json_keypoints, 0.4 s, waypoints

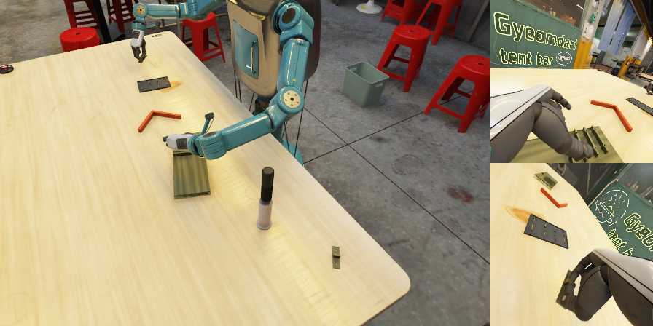R 479 -463 47, 0 0 -100, 70 72 0, 0, tips 18 35 106, 19 54 108, 7 45 63. L 564 276 106, -29 -76 -58, -93 36 0, 53, tips 15 -1 125, 15 -93 125, 6 -44 74. Base. Camera 799 1118 833, -36 -61 -71, -86 50 1
{"right": {"points": [479.6, -462.9, 167.1, 472.3, -470.6, 47.2, 486.3, -456.3, 47.1], "thumb": [17.7, 35.1, 105.9], "index": [19.2, 54.0, 107.8], "middle": [6.7, 44.7, 63.1]}, "left": {"points": [598.2, 367.0, 175.3, 529.6, 288.6, 105.6, 597.6, 262.7, 105.7], "thumb": [15.1, -0.9, 124.7], "index": [15.1, -93.1, 125.5], "middle": [5.7, -44.0, 74.2]}, "base": [0.0, 0.0, 0.000]}

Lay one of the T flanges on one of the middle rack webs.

{"right": {"points": [480.5, -463.4, 219.3, 472.8, -470.9, 99.4, 487.1, -456.3, 99.3], "thumb": [18.2, 38.3, 104.1], "index": [19.8, 50.1, 105.7], "middle": [6.8, 44.8, 63.1]}, "left": {"points": [598.4, 366.5, 287.0, 529.6, 287.9, 217.5, 597.7, 262.0, 217.6], "thumb": [15.2, -0.5, 124.6], "index": [15.1, -93.4, 125.5], "middle": [6.2, -44.0, 73.6]}}
